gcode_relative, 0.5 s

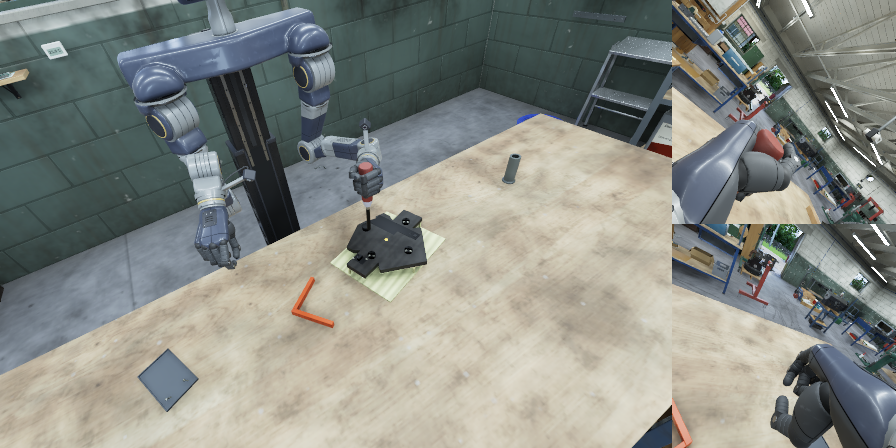R 441 -231 277, 26 1 -97, 88 -42 23, 5, tips 17 32 106, 18 62 108, 6 43 74, -10 40 66, -21 39 60. L 445 88 351, 25 -96 9, -96 -26 -12, 0, tips 36 -63 103, 20 -35 73, 5 -34 73, -9 -30 70, -19 -28 67. Base. Camera 1012 -215 829, -67 30 -68, 50 86 -12

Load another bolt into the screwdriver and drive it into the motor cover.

T1 G91 G1 X0.4 Y0.1 Z-0.1
T2 G91 G1 X0.4 Y0.1 Z-0.2
M100 (base) 5.7 -62.2 0.0
